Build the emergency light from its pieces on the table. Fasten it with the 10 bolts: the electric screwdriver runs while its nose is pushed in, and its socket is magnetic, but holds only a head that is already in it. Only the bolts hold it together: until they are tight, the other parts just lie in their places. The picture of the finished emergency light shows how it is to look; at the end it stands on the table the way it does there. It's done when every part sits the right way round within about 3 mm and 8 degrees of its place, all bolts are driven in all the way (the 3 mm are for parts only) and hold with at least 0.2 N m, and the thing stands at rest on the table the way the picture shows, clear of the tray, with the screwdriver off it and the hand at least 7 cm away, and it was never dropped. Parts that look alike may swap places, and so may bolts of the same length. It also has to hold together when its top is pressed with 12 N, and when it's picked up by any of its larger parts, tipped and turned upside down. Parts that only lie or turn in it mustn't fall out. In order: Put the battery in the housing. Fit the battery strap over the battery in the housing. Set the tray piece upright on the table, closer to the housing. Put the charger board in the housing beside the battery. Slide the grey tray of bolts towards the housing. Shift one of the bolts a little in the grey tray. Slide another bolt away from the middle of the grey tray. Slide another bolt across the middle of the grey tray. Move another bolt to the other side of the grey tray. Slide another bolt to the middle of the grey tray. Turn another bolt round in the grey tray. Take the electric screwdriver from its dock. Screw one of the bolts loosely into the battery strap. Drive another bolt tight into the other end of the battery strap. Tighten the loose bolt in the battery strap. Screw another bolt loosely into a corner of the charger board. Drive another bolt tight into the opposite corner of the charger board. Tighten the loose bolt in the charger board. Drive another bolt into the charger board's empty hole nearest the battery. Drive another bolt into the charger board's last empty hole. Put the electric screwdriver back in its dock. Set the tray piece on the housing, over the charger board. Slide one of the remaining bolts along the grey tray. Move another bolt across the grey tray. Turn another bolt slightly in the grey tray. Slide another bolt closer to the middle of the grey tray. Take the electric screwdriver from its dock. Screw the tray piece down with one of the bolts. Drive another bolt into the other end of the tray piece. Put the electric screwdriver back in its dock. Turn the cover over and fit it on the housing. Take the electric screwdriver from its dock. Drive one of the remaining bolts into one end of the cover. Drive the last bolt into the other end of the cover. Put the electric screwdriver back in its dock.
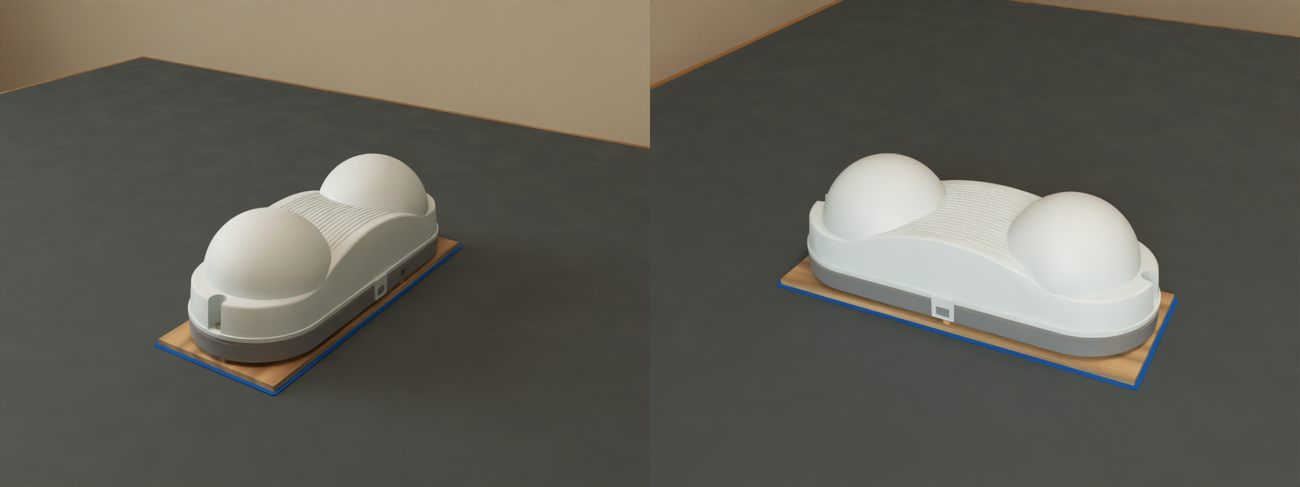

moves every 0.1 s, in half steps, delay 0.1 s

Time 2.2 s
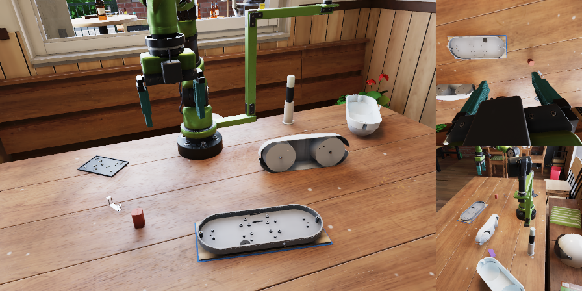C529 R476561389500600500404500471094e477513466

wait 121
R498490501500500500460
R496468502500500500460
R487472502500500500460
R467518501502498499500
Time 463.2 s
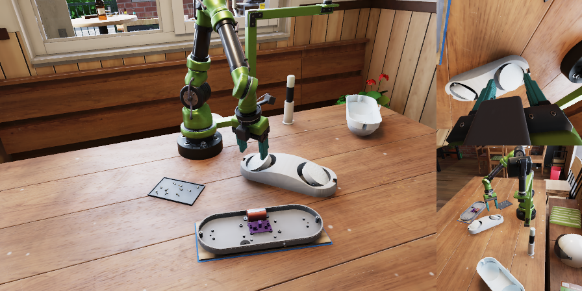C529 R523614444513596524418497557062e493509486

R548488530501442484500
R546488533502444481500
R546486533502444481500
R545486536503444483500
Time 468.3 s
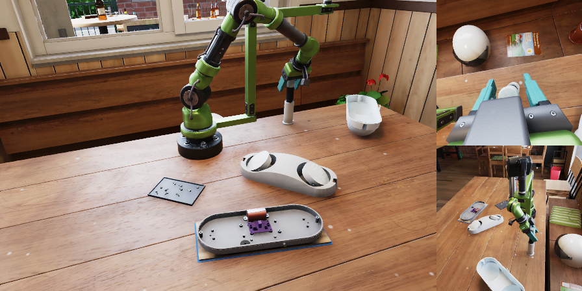C529 R568602551483582555596500530062e516518488

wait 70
R499504503503500501500
R498510505505500502500
R499512507507500501500
R499510507507500501500
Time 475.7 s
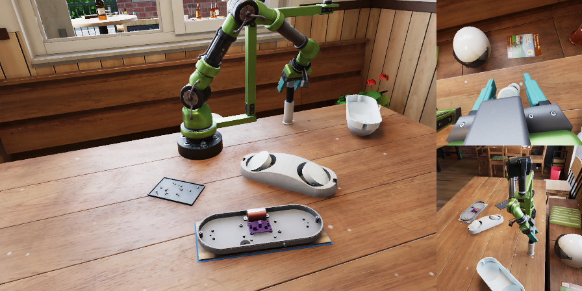C529 R568603552483581557596500530062e517519487

R499506503
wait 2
R500500500500500500460
R500500500500500500460
R500500500500500500460
hold
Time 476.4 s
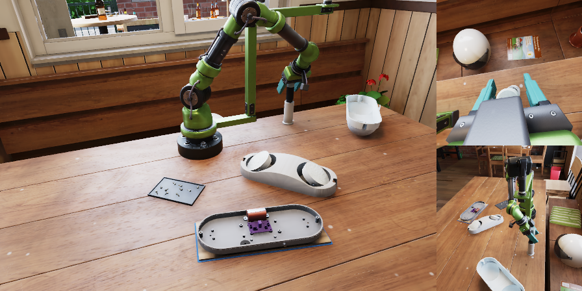C529 R568604552482579559596499530062e519520486

hold
R500500500500500500460
R500500500500500500464
hold
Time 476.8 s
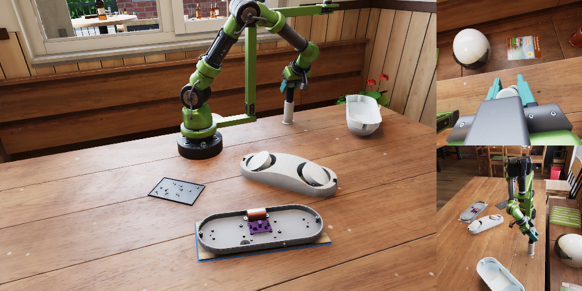C529 R568604552482579559596499530035e519520486

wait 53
R501488502
R501472502
R503452496504500503500
R504440489511500504500
R505438484515500504500
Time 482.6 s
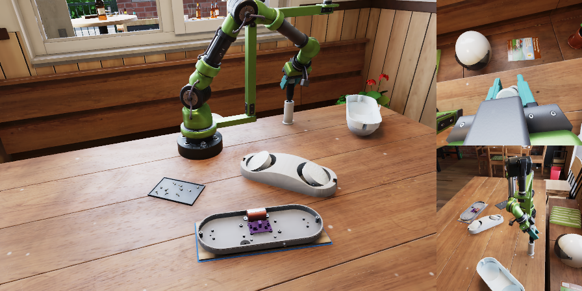C529 R568600553482579559596499530035e516519487

R506438481518500505500
R506438477519500506500
R507438474516500505500
R504438471509500504500
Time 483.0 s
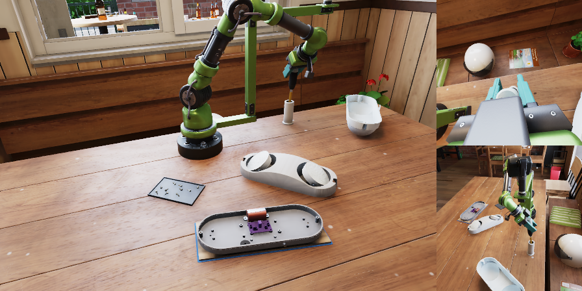C529 R569585548479569569596499529035e513517482

R495438467501504506500
R488456457490512512500
R484482450481520516500
R488500453477526520500
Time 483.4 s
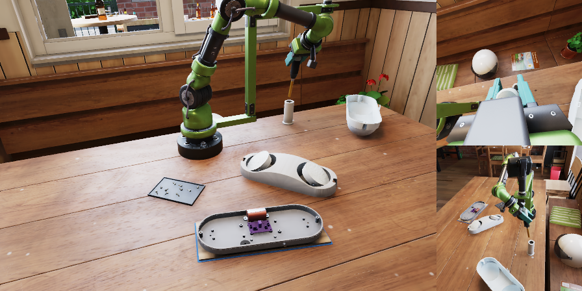C529 R568572540479568570597504525035e507515482

R494512461474528524500
R497518466474530524500
R498522465475532521500
R498524461474532520500
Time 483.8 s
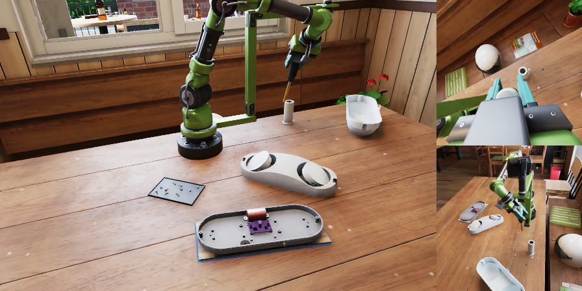C529 R567574532480576562598521505035e503512485

R498526456475532521500
R498528452477532520500
R497528450476534519500
R496528446476534519500
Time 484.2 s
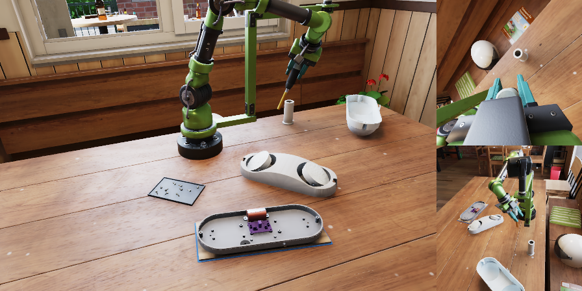C529 R566580521482584551589536472035e502512486

R494528443478534518500
R492528439478536518500
R491530437478536518500
R488530435479536517500
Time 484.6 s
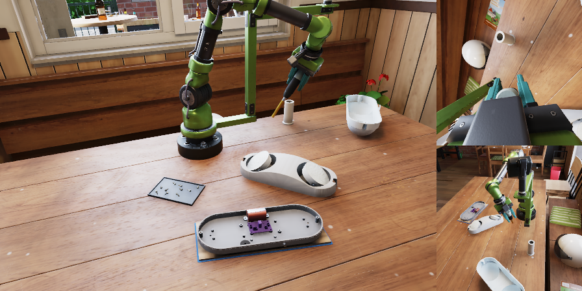C529 R565587509482590540572540443035e501512486

R484530432479536517500
R479528430479538517500
R475528427481538516500
R473526427481538516500
